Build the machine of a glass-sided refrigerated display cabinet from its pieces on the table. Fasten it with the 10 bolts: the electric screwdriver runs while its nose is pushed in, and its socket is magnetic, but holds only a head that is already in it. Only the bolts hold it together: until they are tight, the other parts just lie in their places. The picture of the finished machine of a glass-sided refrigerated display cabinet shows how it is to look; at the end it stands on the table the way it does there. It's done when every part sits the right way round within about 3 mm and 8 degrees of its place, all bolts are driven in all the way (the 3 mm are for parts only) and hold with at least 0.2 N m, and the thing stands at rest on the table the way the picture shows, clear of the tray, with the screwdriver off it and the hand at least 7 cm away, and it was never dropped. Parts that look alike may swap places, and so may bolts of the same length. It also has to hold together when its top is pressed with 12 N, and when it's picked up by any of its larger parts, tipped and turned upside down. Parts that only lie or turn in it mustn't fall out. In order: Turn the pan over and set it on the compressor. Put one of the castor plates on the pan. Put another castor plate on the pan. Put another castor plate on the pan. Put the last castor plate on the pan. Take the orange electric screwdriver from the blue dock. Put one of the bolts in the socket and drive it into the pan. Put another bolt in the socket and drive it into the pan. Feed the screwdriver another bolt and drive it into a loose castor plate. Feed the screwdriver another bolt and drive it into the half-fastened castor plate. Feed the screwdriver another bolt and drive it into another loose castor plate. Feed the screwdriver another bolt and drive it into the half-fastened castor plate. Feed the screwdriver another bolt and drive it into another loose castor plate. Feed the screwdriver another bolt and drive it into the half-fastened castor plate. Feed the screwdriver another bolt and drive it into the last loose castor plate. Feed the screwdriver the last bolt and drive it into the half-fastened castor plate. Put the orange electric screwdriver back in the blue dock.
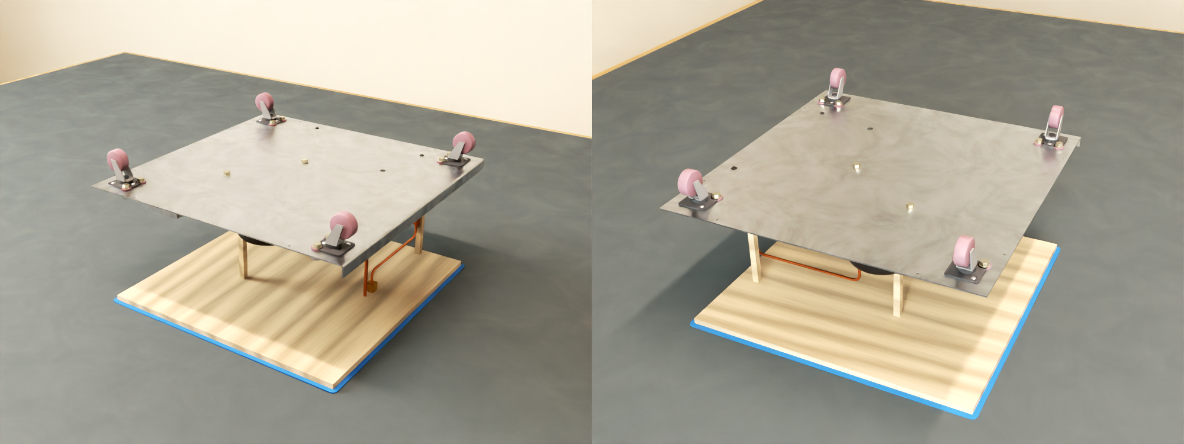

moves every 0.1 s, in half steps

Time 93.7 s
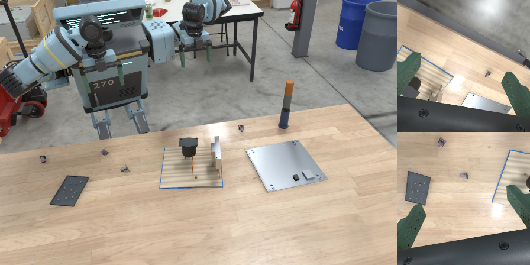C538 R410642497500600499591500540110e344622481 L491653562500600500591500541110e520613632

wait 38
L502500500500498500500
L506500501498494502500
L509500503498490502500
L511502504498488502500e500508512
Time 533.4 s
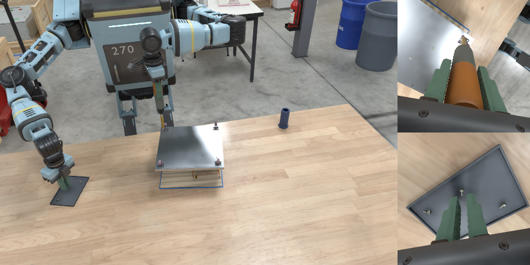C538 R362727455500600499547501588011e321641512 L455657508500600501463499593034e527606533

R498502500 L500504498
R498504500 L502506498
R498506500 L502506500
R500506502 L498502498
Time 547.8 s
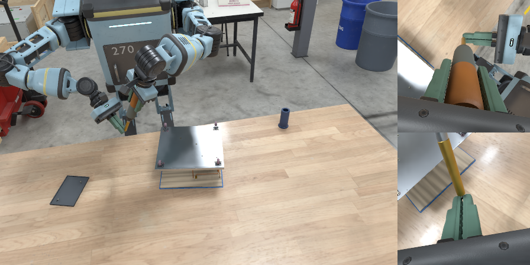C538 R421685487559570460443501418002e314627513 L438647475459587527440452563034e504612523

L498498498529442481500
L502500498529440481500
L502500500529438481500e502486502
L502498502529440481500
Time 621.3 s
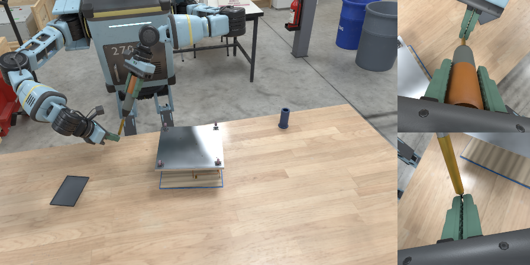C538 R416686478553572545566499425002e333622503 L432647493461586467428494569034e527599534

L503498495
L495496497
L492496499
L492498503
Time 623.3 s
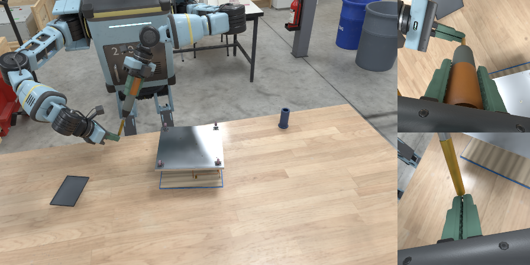C538 R416686479553572546566499425002e332622502 L432648493461586468560550563034e527597535

L500500502488530490500
L498498502495514495500
hold
hold
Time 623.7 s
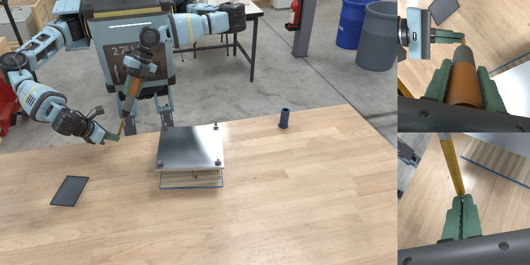C538 R416686479553572546566499425001e332622502 L432648494461586468570550551034e527596535

hold
hold
R500500500500500500515
R500500500500500500511
hold
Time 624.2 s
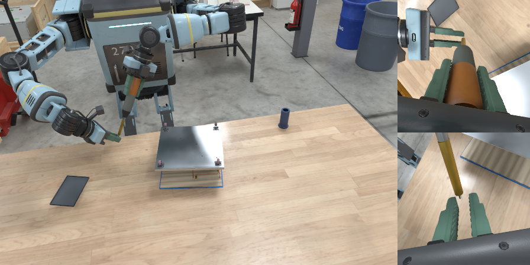C538 R416686479553572546566499425012e332622502 L432648494461587469570550551034e527596535

hold
L502496500
R498502498 L502492502
R491502493498500502500e500492500 L506488501500500498500
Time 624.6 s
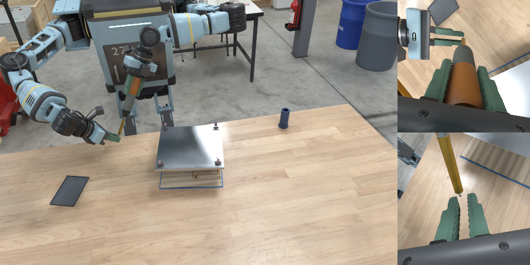C538 R416686478553572546566499425012e332622502 L433647494461587469570550551034e527596535

R480502491495500505500 L515486495501500496500
R467500487489500510500 L525484482507500493500
R449502486485500519500 L536488462512500488500
R433500485476500528500 L547492443515500481500
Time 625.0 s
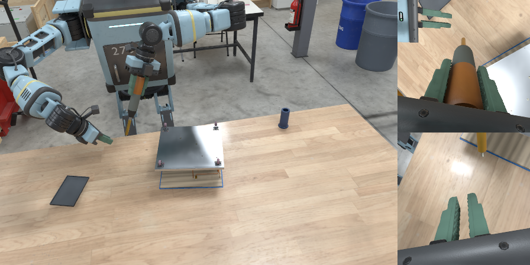C538 R407686476545581538566499425012e329618503 L439645488468592475574540554034e527594535

R420500485469500536500e464440514 L555498428518500477500
R412498482466500538500 L559500419522500474500
R409496479466500540500 L559500417522500474500
R415496480466500540500 L556504420520500474500
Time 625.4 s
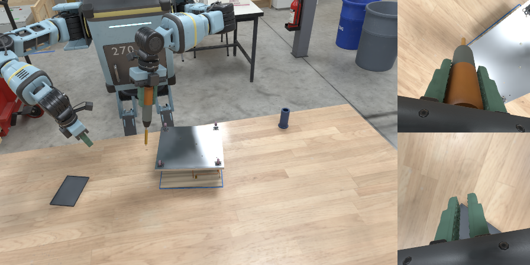C538 R388686471519597516566499425012e322606507 L452645471486599491580516558034e517594530

R424496484469500536500e486452514 L549514431516500477500
R439496488476500528500 L538526447513500482500
R458496493485500519500 L524536463508500487500
R477500498492500512500e492500503 L513542480505500491500
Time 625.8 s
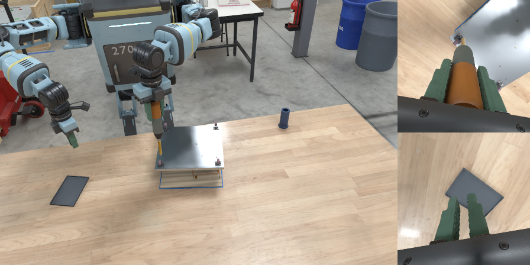C538 R377685469501600501566500425012e319599510 L459652461498600501581501559034e503597525

R491498497 L505536491
L502526498
L502516500
L500510502
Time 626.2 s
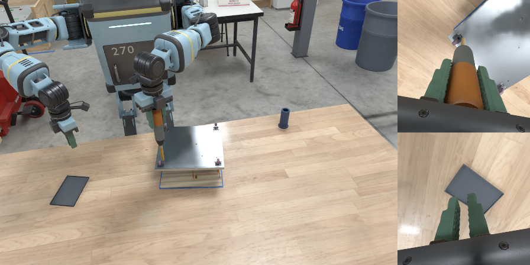C538 R376685469500600500566500425012e318599510 L459658460499600501581500559034e502601524

L500502500
hold
hold
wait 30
L500500498
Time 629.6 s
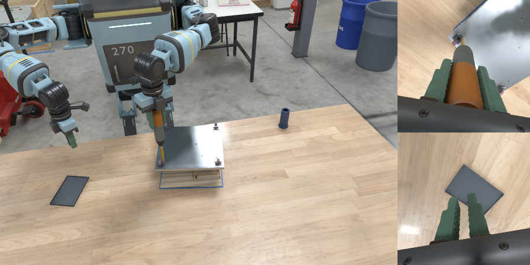C538 R376685469500600500566500425012e318599510 L459658460499600501581500559034e502601524

L501502496
L502504498
L500504500
L498504502
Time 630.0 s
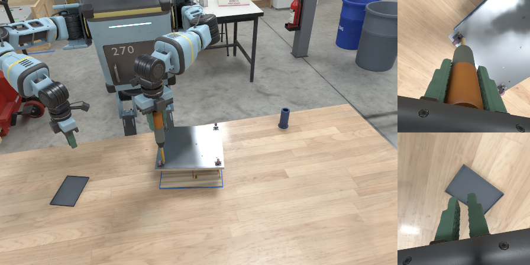C538 R376685469500600500566500425012e318599510 L459659459499600501581500559034e502602523

L497500505
L497498505
L497498505
L498500502
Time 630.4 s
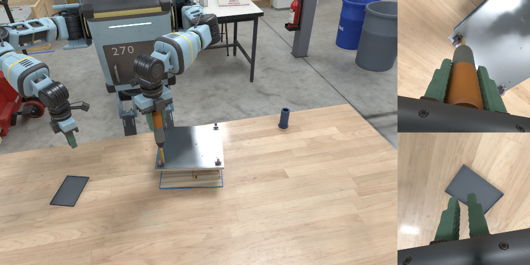C538 R376685469500600500566500425012e318599510 L459659460500600500581500559034e503602523

L502502498
hold
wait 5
L500498500
L500500500
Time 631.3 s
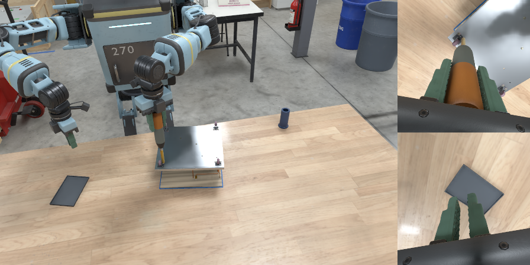C538 R376685469500600500566500425012e318599510 L459660459499600501581500559034e502602523

L500504500
L500508500
L500512500
L500514500
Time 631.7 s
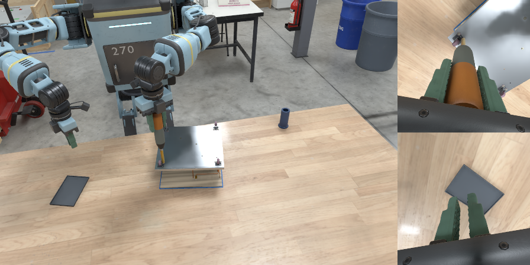C538 R376685469500600500566500425012e318599510 L459661459499600501581500559034e502603523

L500514500
hold
L500512500
hold
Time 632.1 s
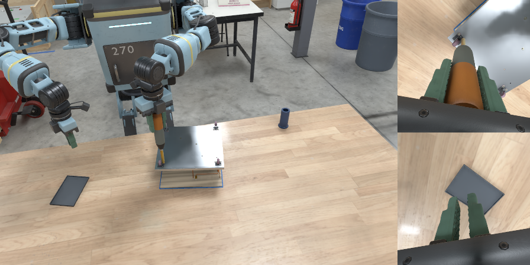C538 R376685469500600500566500425012e318599510 L459661459499600501581500559034e502603523

hold
hold
hold
hold
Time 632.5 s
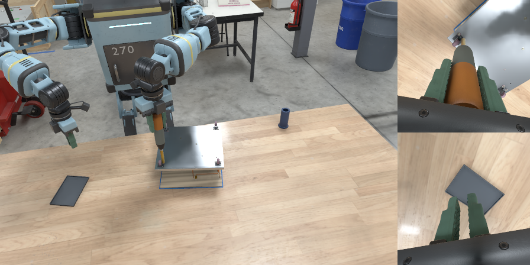C538 R376685469500600500566500425012e318599510 L459661459499600501581500559034e502603523

L500512500
hold
hold
hold
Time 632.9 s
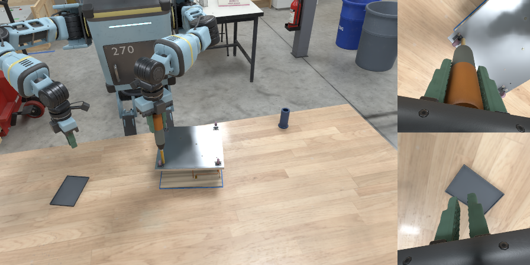C538 R376685469500600500566500425012e318599510 L459661459499600501581500559034e502603523

hold
hold
hold
hold
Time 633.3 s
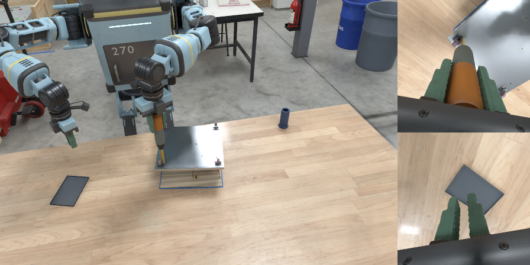C538 R376685469500600500566500425012e318599510 L459661459499600501581500559034e502603523

L500512500
hold
hold
hold
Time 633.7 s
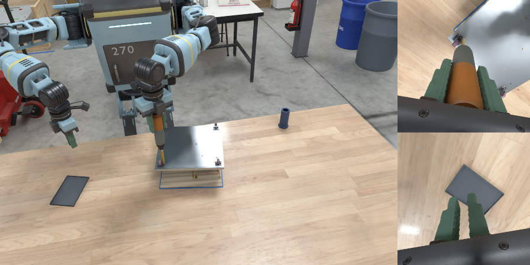C538 R376685469500600500566500425012e318599510 L459662459499600501581500559034e502603523

L500512500
hold
hold
hold
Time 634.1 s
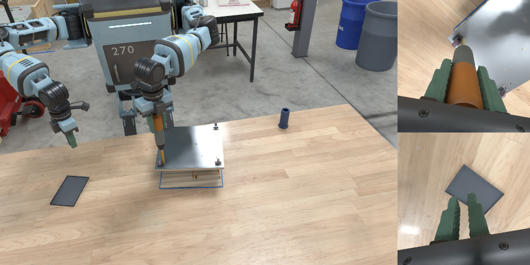C538 R376685469500600500566500425012e318599510 L459662459499600501581500559034e502603523

hold
L500512500
hold
hold
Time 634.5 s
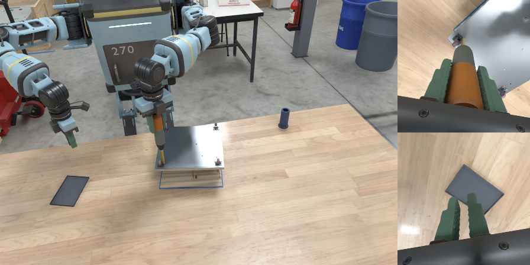C538 R376685469500600500566500425012e318599510 L459662459499600501581500559034e502603523

hold
hold
hold
hold
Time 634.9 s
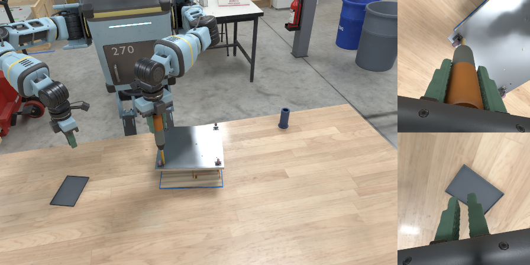C538 R376685469500600500566500425012e318599510 L459662459499600501580500559034e502603523

hold
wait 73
L502510500
L502506500
L502500500
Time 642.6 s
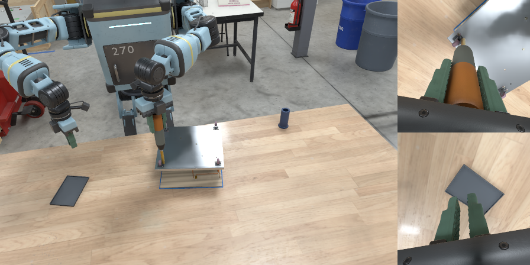C538 R376685469500600500566500425012e318599510 L459662459499600501581500559034e502603523

L502490500
L502478500
L502460500
L505446503
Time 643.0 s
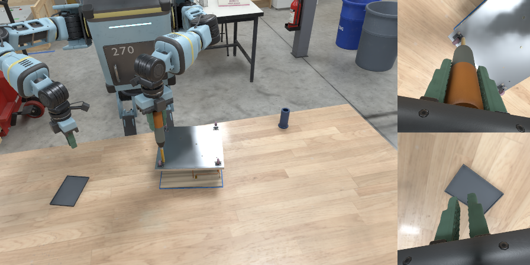C538 R376685469500600500566500425012e318599510 L460657459499600501581500559034e502601523

L514452514e514468512
L532462521
L556470533
L571486547
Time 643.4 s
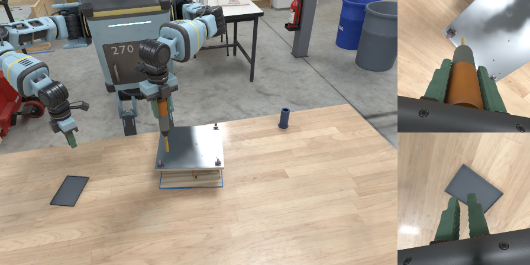C538 R376685469500600500566500425012e319599510 L466649464499600501581500559034e510595527

L581490557
L584492563
L584496563
L585498561e583494561
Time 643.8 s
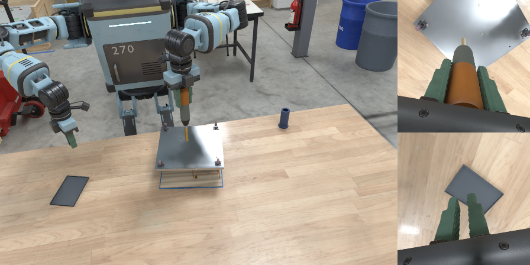C538 R376685469500600500566500425012e318599510 L484647476499600501581501559034e531594538

L589500558
L589500558
L588498556
L587502557
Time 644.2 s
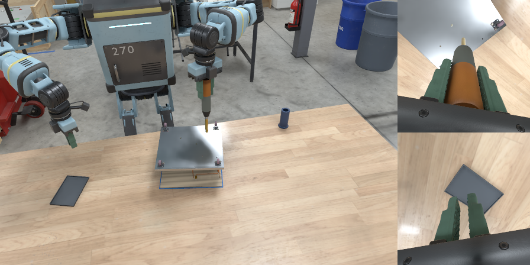C538 R376685469500600500566500425012e318599510 L503648489499600501581501559034e547595553

L585504557e553508574
L585504559
L587504558
L589508558
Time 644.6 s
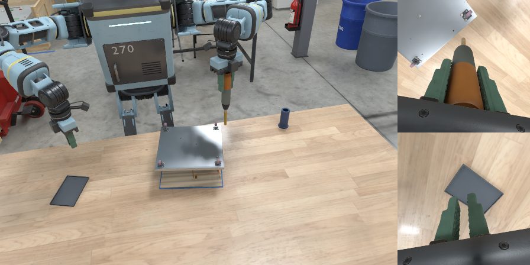C538 R376685469500600500566500425012e319599510 L522649501499600501581500559034e558598569

L587504557
L587504557
L585508559
L585512559
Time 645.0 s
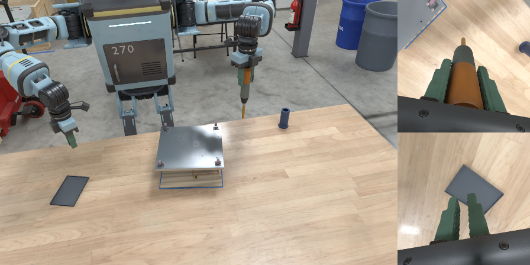C538 R376685469500600500566500425012e318599510 L541651514499600501581501559034e564603586

L585512559
L587510557
L587508558500500498500
L587508558
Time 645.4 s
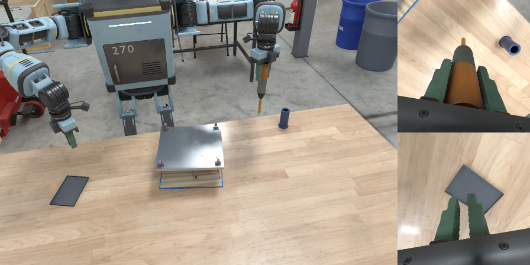C538 R376685469500600500566500425012e318599510 L559654526499600501581500559034e567609602

L587506558
L584508555
L587508557
L580512556
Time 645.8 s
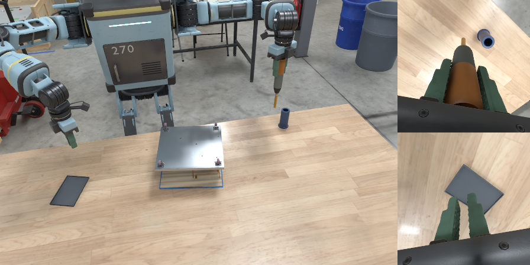C538 R376685469500600500566500425012e318599510 L578656539499600501581500559034e566612614

L569518549e495518533
L557522539
L537526526
L520522513
